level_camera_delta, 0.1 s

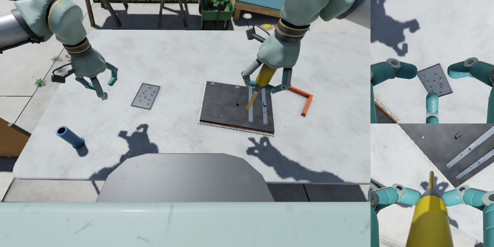R 225 353 347, 0 100 -2, 99 1 12, 28, tips 0 -24 132, 18 11 132, -18 11 132. L -279 418 388, -1 100 -1, -99 0 13, 44, tips 0 30 133, 26 -15 132, -26 -15 133. Base. Head 0 59. Camera 1366, 0 86 52, 100 0 0

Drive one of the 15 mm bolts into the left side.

R500499500500500500485t500520485i475484476m526485477 L533539545501507500499t500500500i500500500m500500500 B500500500
